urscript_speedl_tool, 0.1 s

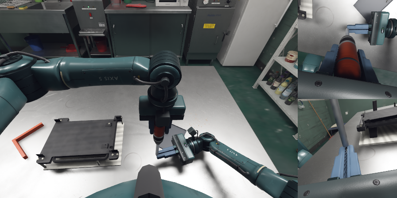R 41 545 250, -97 1 -26, -26 0 97, 3. L 31 365 247, 0 100 1, 100 0 3, 34. Base. Head 0 44. Camera 1377, 0 69 72, 100 0 0

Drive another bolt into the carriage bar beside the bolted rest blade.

speedl(in_tool([-0.004, -0.004, 0.002, 0.00, 0.00, 0.00]), a=5) # right
rq_move(245) # right
speedl(in_tool([0.006, -0.003, -0.001, 0.00, 0.00, 0.00]), a=5) # left
rq_move(199) # left
set_base([0.000, 0.000, 0.00])
set_head([0.00, 0.00])
